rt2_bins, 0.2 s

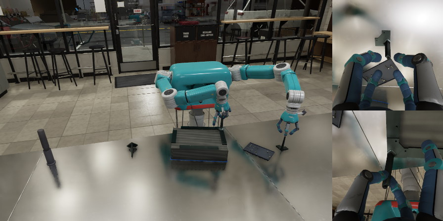R 409 47 159, -21 19 -96, -84 -53 8, 0, tips 0 -6 121, 75 0 122, 0 5 120, -75 0 122. L 578 358 126, 0 0 -100, 61 80 0, 34, tips 0 24 123, 23 0 123, 0 -23 123, -24 0 123. Base. Camera 1515 -421 793, -89 10 -45, 13 99 -3

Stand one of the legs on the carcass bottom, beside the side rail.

0 128 128 127 128 128 128 255 128 128 128 128 128 128 128 128 128 128 128 128 128 128 128 128 128 128 185 128 128 128 128 128 128 128 128 128 128 128 128 128 128 128
